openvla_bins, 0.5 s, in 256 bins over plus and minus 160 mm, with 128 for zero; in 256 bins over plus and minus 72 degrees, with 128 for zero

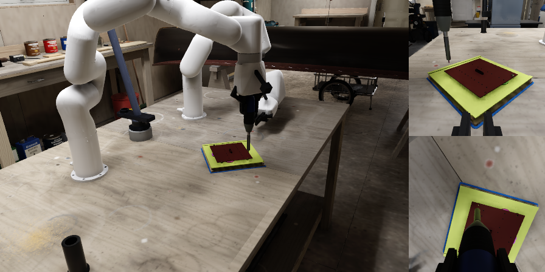R 149 -100 1082, 4 92 40, -90 21 -38, 36. L 214 -69 1352, -51 51 -69, -85 -17 49, 12. Camera 555, -4 -92 -39

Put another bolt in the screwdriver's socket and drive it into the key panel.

128 137 130 128 128 128 57 128 128 129 128 128 128 34
